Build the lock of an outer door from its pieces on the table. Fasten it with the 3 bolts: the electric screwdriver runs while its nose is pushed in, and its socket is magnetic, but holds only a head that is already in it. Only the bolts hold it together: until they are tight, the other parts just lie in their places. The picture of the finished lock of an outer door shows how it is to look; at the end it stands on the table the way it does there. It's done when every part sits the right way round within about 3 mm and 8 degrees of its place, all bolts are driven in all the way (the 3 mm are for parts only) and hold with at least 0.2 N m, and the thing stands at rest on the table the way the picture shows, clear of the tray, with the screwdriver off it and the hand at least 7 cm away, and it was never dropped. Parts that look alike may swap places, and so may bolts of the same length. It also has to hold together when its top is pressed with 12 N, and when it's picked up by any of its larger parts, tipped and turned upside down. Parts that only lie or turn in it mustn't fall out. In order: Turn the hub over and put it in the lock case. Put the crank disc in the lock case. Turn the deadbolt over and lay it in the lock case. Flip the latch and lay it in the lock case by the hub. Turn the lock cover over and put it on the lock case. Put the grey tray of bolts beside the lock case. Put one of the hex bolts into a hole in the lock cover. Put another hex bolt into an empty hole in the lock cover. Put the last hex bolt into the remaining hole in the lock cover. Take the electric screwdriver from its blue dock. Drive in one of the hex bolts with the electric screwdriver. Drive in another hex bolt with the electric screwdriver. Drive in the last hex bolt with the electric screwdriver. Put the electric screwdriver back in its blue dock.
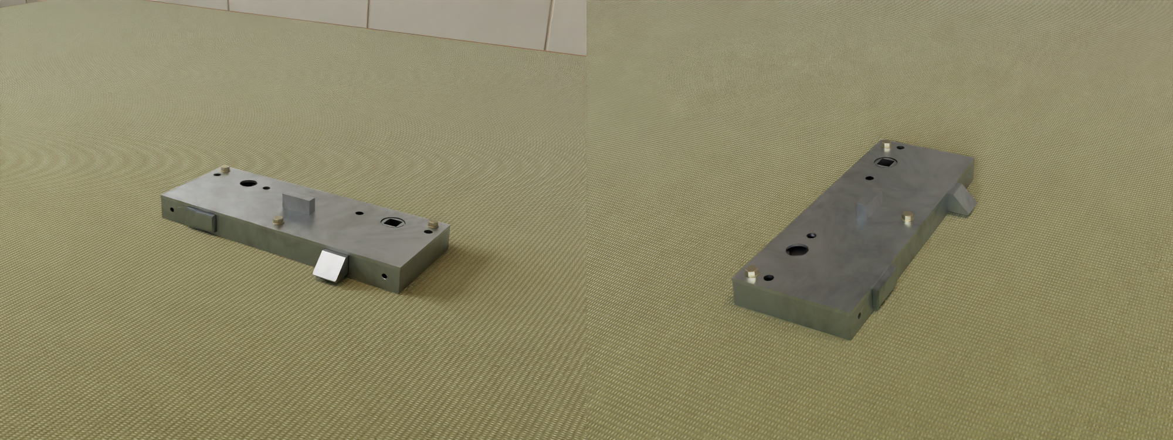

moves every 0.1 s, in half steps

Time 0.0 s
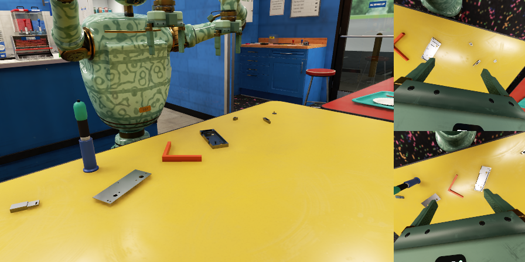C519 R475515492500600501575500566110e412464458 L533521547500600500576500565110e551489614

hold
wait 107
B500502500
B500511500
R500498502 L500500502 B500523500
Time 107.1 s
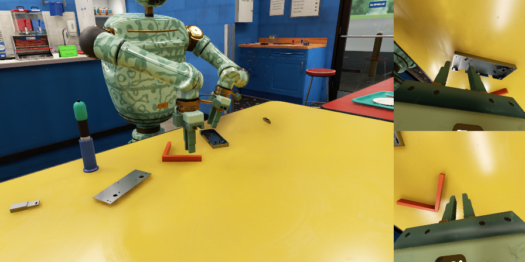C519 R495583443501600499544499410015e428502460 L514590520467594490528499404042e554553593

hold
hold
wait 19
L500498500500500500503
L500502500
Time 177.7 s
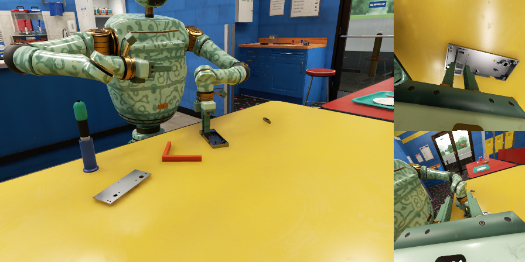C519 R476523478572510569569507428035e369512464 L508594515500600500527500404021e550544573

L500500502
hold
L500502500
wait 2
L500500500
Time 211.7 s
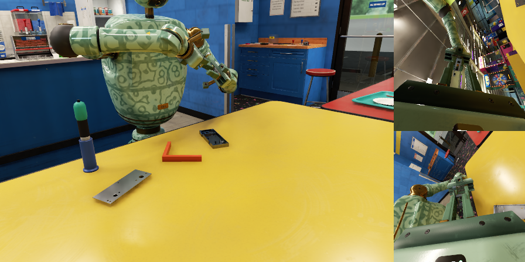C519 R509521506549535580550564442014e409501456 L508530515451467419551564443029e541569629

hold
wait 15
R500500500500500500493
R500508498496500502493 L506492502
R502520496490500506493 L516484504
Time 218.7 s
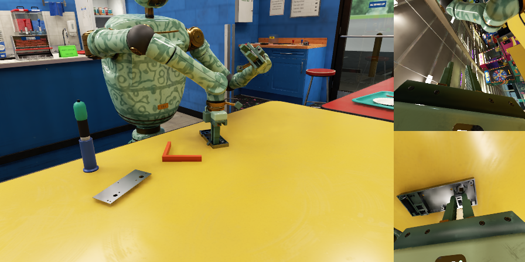C519 R517597492499600499530500405014e458502478 L546515525451467419551564443029e545565627

R500498502
hold
hold
hold
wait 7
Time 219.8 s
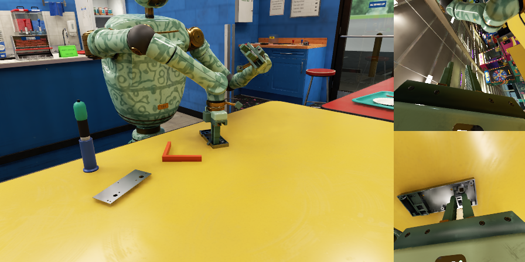C519 R517597492499600499530499405014e458502478 L546515525451467419551564443029e545565627

hold
hold
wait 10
R498500500
R496500500
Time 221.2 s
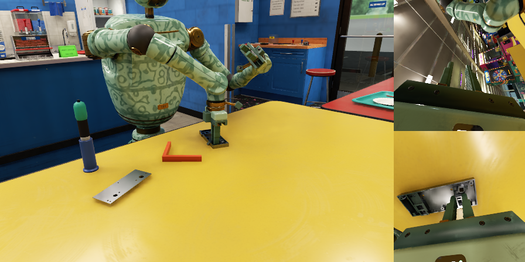C519 R517597492499600499530499405014e458502478 L546515525451467419551564443029e545565627

R494498500
R494498500
R494498500
hold
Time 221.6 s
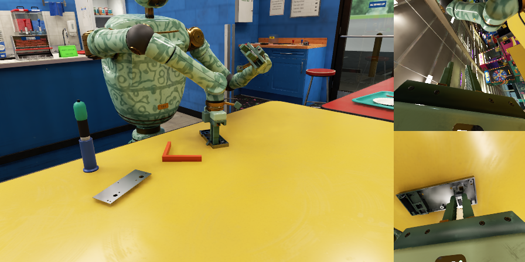C519 R516597492499600499530499405014e458502478 L546515525451467419551564443029e545565627

R496498500
hold
hold
R498498500500500500515
R498498500500500500505
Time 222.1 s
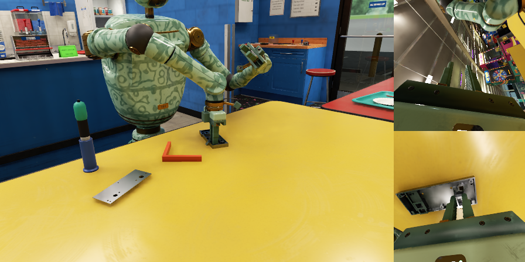C519 R516597492499600499530499405014e457502478 L546515525451467419551564443029e545565627

hold
hold
R500498500
R500494500
R498486500
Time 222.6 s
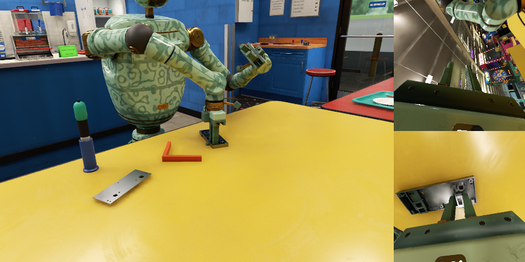C519 R516597491499600499530500405019e457501477 L546515525451467419551564443029e545565627

R498478500
R500474502
R500472502e500474504
R498474502
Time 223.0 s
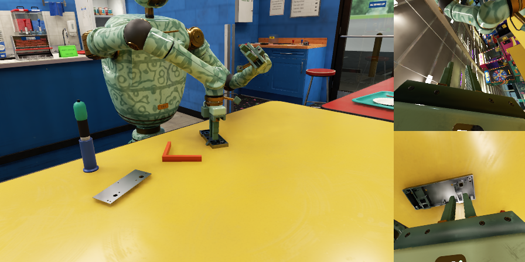C519 R516592491499600499530499405019e457497477 L546515525451467419551564443029e545565627

R498480502
R500488500
hold
hold
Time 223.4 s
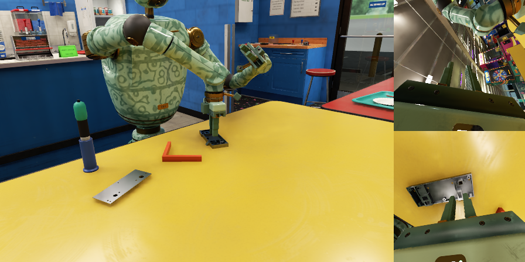C519 R516589491499600499530499405019e456495478 L546515525451467419551564443029e545565627

hold
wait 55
R498492502
R500486502
R500482500
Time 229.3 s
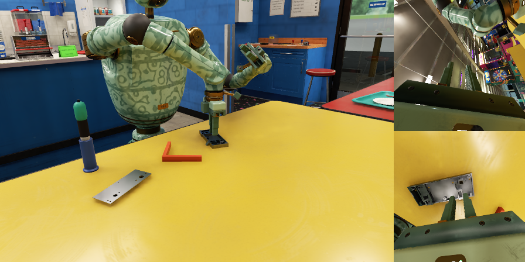C519 R516588492499600499530500405019e456494478 L546515525451467419551564443029e545565627

R500480500
R498482500
R498486500
hold
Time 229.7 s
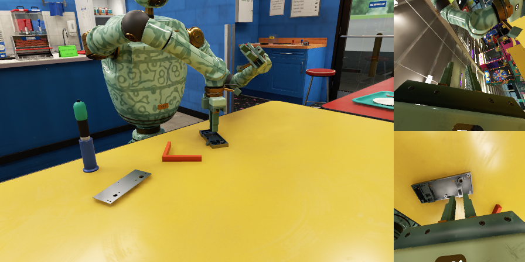C519 R516584492499600499530499405019e455492477 L546515525451467419551564443029e545565627

hold
hold
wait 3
B500495500
B500484500
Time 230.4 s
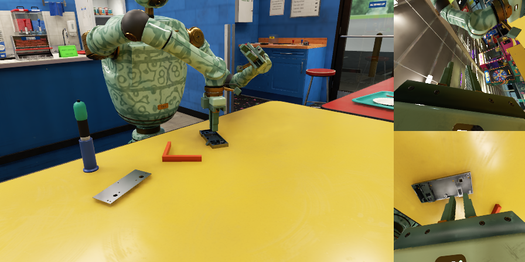C519 R515584491499600499530499405019e455492477 L546515525451467419551564443029e545565627

B500471500
B500459500
B500450500
B500443501
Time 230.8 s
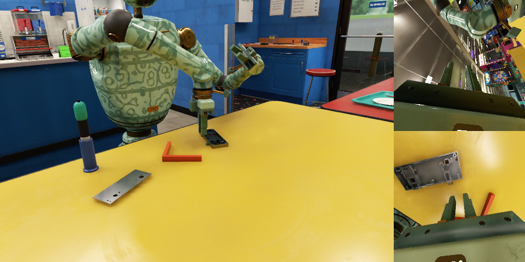C519 R503584481499600499530499405019e442492466 L534515514451467419551564443029e532565616

B500438501
B500436500
B500439500
B500444500
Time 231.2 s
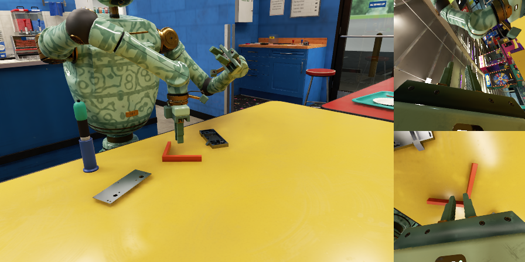C519 R485584465499600499530500405019e423492449 L516515498451467419551564443029e512565599

B500452500
B500463500
B500475500
hold
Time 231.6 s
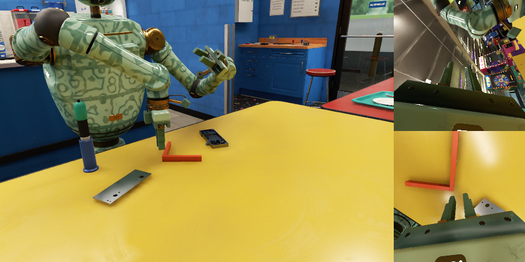C519 R470584452499600499530500405019e410492438 L501515486451467419552564443029e500565588

hold
hold
hold
hold
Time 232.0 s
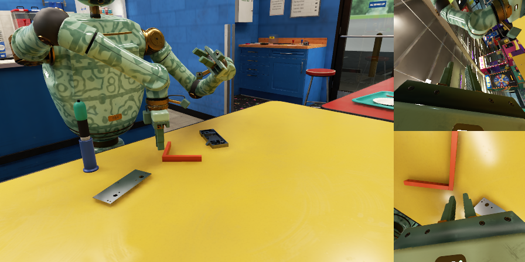C519 R470584452499600499530500405019e410492438 L501515486451467419551564443029e500565588

hold
hold
hold
hold
hold
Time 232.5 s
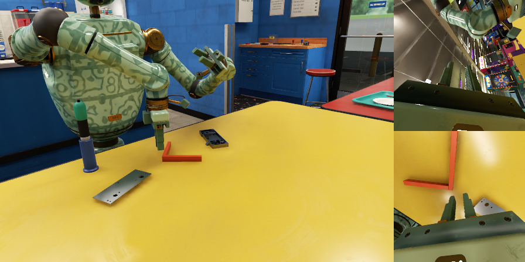C519 R470584452499600499530500405019e410492438 L501515486451467419551564443029e500565588

hold
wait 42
R496496496500498500500
R494494490500492500500
R486488478500486500500
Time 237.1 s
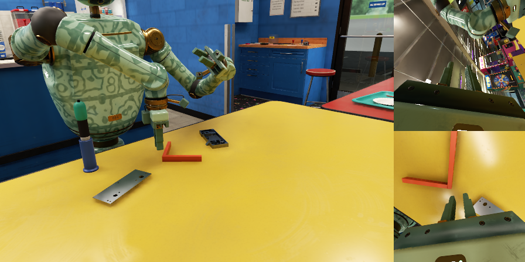C519 R470584451499600499533500406019e409491438 L501515486451467419551564443029e500565588

R478484466500478500500
R472484458500472500500
R468488452500468500500
R468494448500466500500
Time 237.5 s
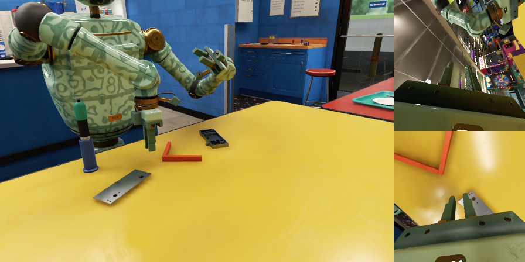C519 R463581442499600499553499415019e403489433 L501515486451467419551564443029e500565588

R468500448502466500540
R468506450502468500540
R466510450500468498539e460518472
R466518448500468498500
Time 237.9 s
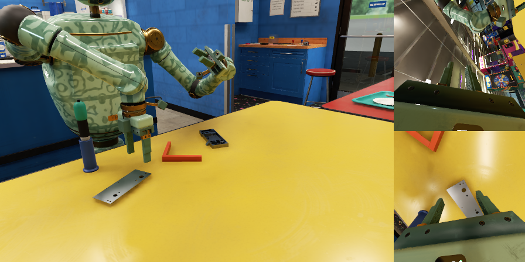C519 R456582431500600500572500431076e395490427 L501515486451467419551564443029e500565588

R466524448500468500500
R470528454500468500500e470530480
R472530460500470500500e468536478
R476526468498478500500
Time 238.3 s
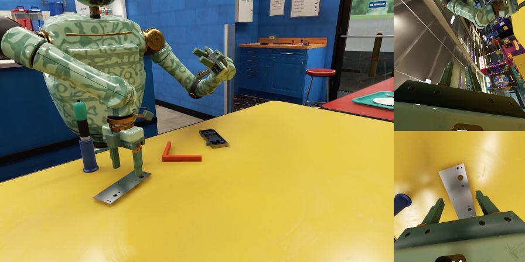C519 R450589421500600500586500449076e388497423 L501515486451467419551564443029e500566588

R484518478498486500500
R494506490500492500500
R496502498
hold
hold
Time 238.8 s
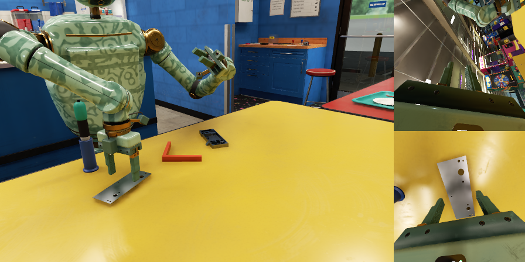C519 R448590419500600500588500453076e386499422 L501515486451467419551564443029e500566588

hold
hold
R500500500
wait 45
R500500500
R500502500
R498506500
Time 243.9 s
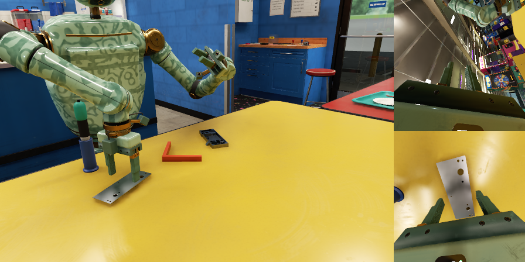C519 R449591419500600500588500453076e386499422 L501515486451467419551564443029e500566588

R498510498
R498510498
R498510500
R498510500
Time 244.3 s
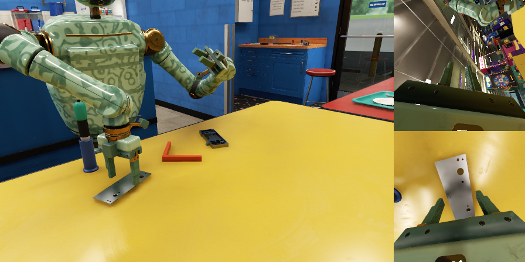C519 R448593419500600500588500453076e386500422 L501515486451467419551564443029e500566588

R498510498
R500508498
R500508500
R500508502
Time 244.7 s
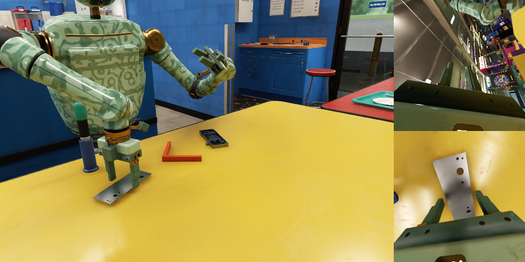C519 R448595418500600500588500453076e387502422 L501515486451467419551564443029e500566588

R498508502
R498508502
R500510502
R500508500
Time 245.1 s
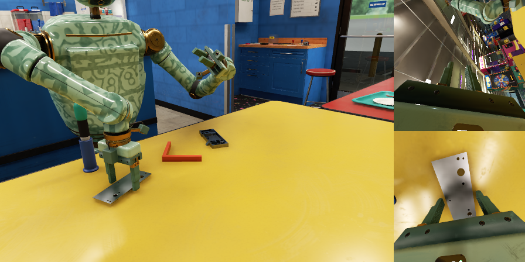C519 R448597419500600500588500453076e387503422 L501515486451467419551564443029e500566588

R500504500
hold
R500500500500500498497
hold
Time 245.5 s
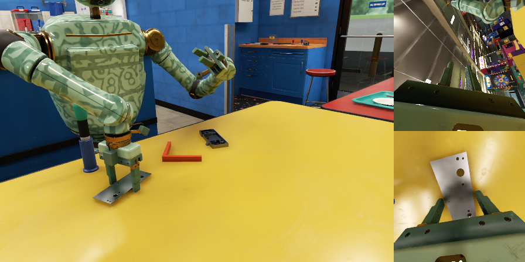C519 R448598418501600500588500453073e387504422 L501515486451467419551564443029e500566588

R498500500500500500497
hold
R500500502500500500497
hold
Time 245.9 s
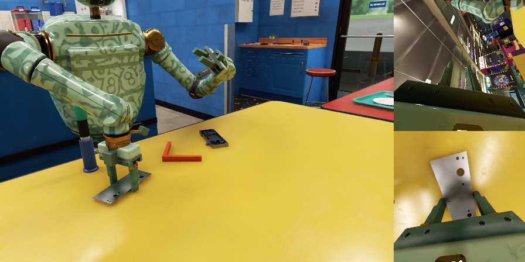C519 R448598418501600500588500453067e387504422 L501515486451467419551564443029e500566588

R500498500500500500497
hold
R498498500500500500497
hold
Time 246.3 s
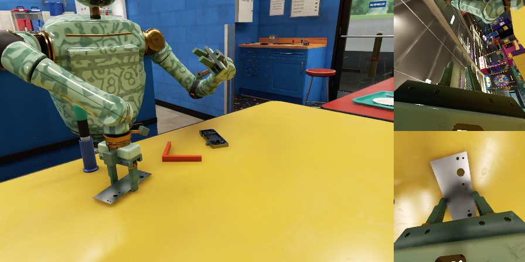C519 R448598418501600500588500453063e387504422 L501515486451467419551564443029e500566588

R500500500498500500497
hold
R500498500500500500500
hold
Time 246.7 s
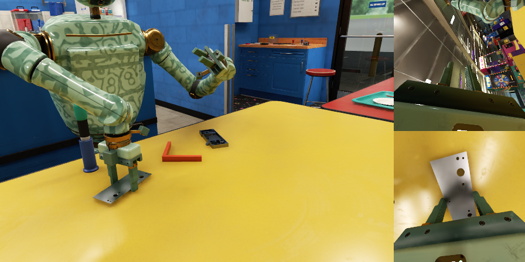C519 R448598418500600500588500453063e387504422 L501515486451467419551564443029e500566588

hold
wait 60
R498498502500500500490
R498496502
R498490500
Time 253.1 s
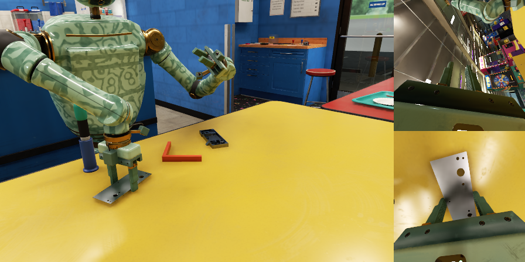C519 R448598418500600500588500453062e387504422 L501515486451467419551564443029e500566588

R500476502502502498500 L498496502
R500460506504506496500 L498494500498500498500
R502442516512518494500 L492482498496496490500
R504430528522530492500 L486464496492494482490
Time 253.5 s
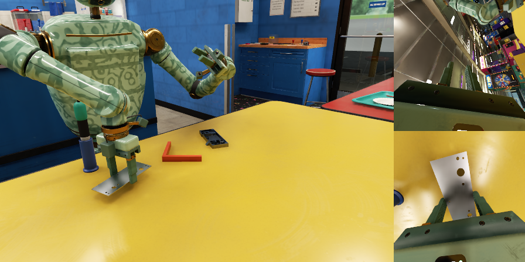C519 R448592419502600502587499450062e384500421 L501514486451467419552563442029e501566587

R512420536528540488500 L480442494488490470500
R516418542536548488500 L474428490482486458500
R518420546542550488500 L466426488476484446500
R516422548544550490500 L460432486472482438500
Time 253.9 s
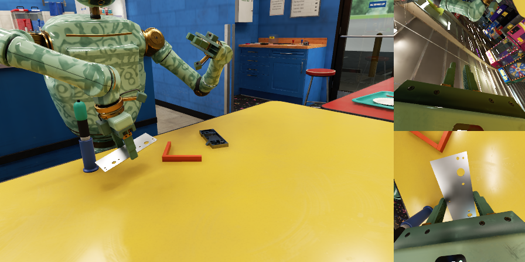C519 R451576427514597522567507426062e375497419 L496502484450471419571541442019e507561582

R514424548546550494500 L454448484470482432500
R514426548548548498500 L450464484468482428500
R514428550550546502500 L448486484466484426500
R516430550552544504500 L448508482464486426500
